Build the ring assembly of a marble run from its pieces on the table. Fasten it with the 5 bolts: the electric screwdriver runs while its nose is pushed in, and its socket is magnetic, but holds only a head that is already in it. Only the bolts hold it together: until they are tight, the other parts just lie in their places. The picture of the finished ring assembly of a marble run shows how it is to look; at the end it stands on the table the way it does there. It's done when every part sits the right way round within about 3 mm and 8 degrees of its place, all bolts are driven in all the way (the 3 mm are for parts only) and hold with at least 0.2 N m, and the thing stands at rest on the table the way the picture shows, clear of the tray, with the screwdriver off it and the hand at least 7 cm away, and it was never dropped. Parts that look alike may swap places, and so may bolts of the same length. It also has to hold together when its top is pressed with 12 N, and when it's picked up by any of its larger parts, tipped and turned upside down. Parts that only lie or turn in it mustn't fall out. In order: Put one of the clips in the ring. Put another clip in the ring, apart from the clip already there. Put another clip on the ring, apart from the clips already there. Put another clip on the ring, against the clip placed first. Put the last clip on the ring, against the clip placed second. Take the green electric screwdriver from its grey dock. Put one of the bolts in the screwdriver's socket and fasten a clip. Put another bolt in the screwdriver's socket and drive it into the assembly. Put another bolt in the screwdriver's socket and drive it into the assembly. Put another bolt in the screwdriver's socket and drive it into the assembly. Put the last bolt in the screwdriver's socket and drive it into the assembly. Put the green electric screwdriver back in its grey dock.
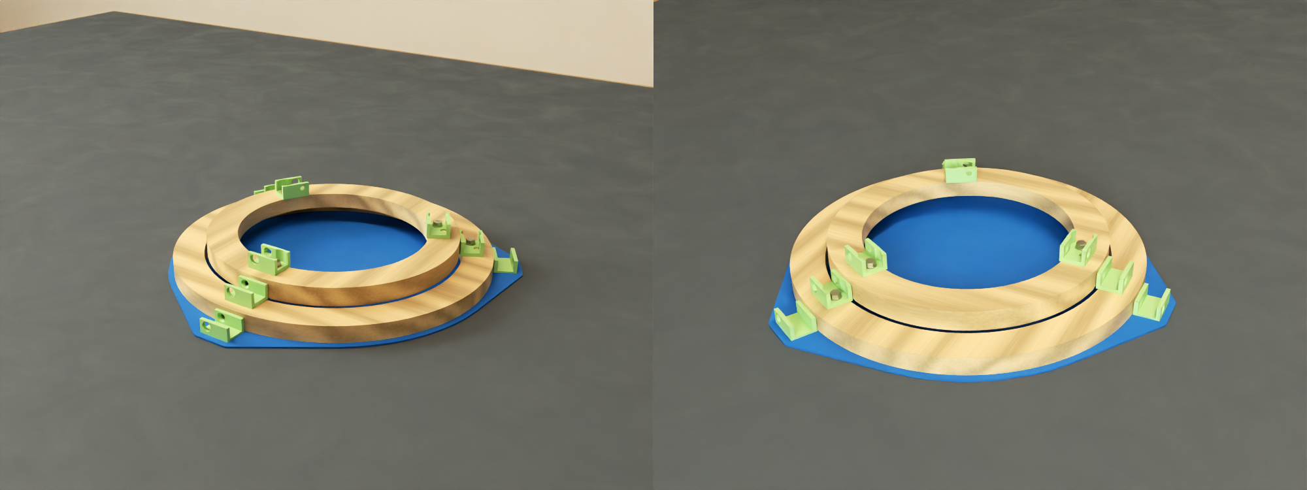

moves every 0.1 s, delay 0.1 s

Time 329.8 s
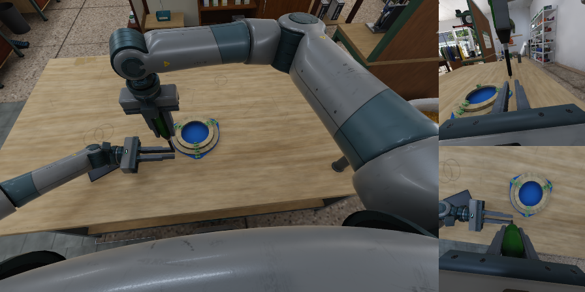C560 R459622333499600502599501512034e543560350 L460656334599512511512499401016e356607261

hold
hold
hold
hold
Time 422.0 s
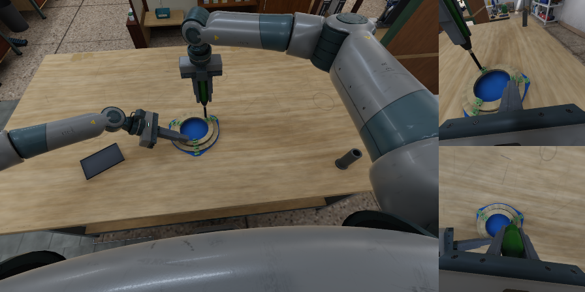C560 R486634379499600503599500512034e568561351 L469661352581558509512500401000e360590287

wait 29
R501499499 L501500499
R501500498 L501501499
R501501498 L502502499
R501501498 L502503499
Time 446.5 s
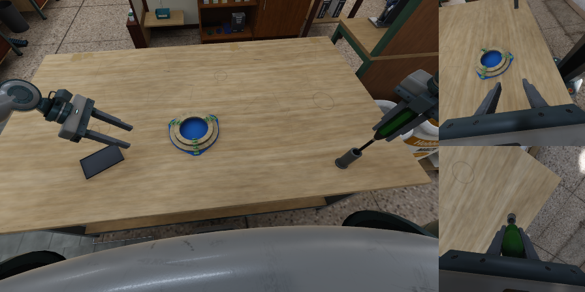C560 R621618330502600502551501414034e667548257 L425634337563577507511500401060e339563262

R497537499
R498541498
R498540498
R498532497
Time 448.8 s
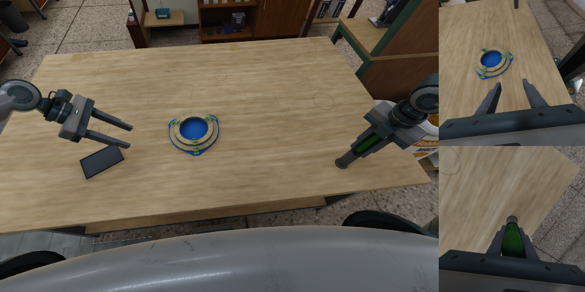C560 R621643330502600502551501414034e666551262 L426635337563577507511500401060e339563262

hold
R499498499
hold
hold
hold
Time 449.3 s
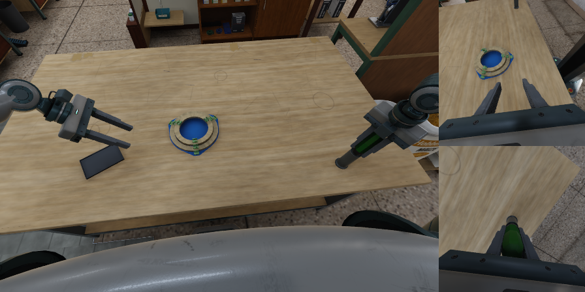C560 R621643330502600502551501414034e666551261 L425634337563577507511500401060e339563262

R499499499500500500526
hold
hold
hold
hold
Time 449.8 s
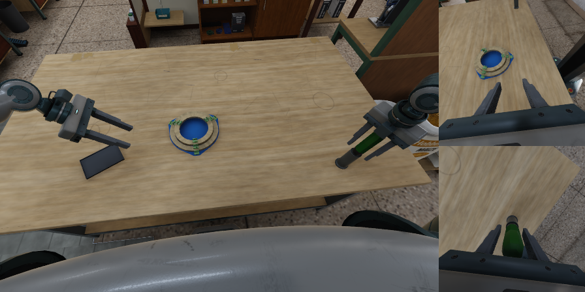C560 R621643330502600502551501414060e666551262 L425635337563577507511500401060e339563262

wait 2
R500495499
R500491499
R500481499
R501472499
R501460499
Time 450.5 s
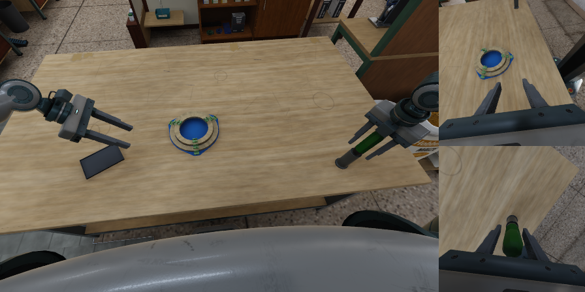C560 R621639330502600502551501414060e667550260 L425635337563577507511500401060e339563262

R500452499
R499446499500500501500
R498444499
R499449499
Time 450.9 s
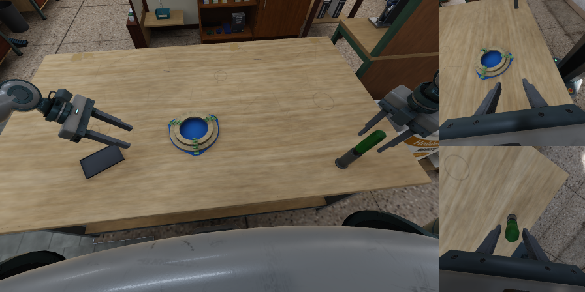C560 R621621330502600502551501414060e667548257 L425635337563577507511500401060e339563262

R499456499
R500467499
R501477499
R501487499
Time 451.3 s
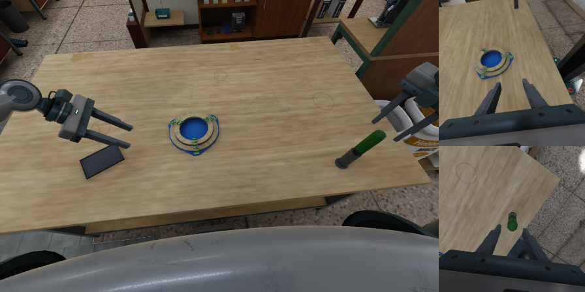C560 R621609330501600502551501414060e667547257 L425635337563577507511500401060e339563262

hold
hold
hold
hold
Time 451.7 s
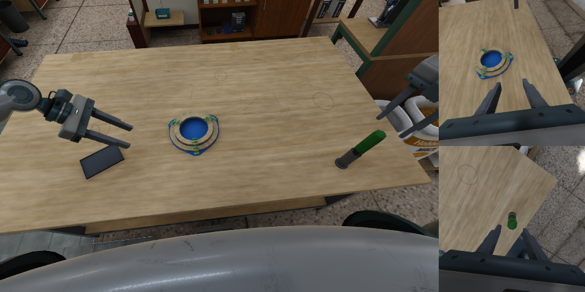C560 R621608330502600502551501414060e667547258 L425635337563577507511500401060e339563262

hold
hold
hold
hold
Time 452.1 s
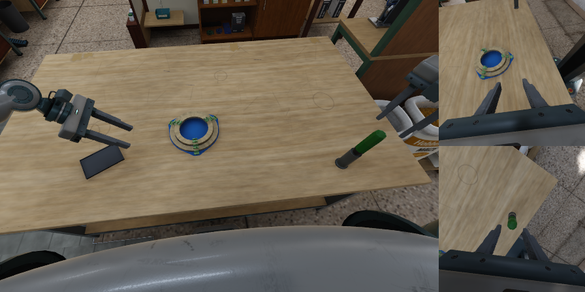C560 R621608330502600502551501414060e667547258 L425634337563577507511500401060e339563262

hold
hold
hold
hold
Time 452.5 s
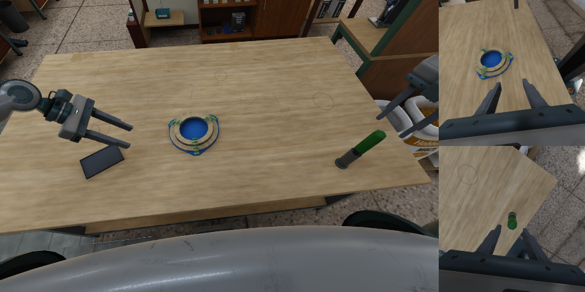C560 R621608330502600502551501414060e667547258 L425634337563577507511500401060e339563262

done
